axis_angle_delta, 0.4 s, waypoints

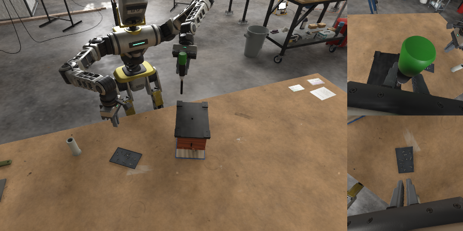R 552 -299 272, 0 -1 -100, 78 -63 1, 7. L 526 51 420, 61 -50 -62, -63 -77 0, 29. Base. Camera 1238 -379 960, -62 34 -71, 48 88 0

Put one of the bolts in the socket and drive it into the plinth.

right position: -0.3 -0.4 0.1; rotation: -0.06 0.15 -0.99 0.4; gripper: 0.9
left position: 0.0 -0.4 0.1; rotation: -0.49 -0.29 -0.82 0.8; gripper: 0.0
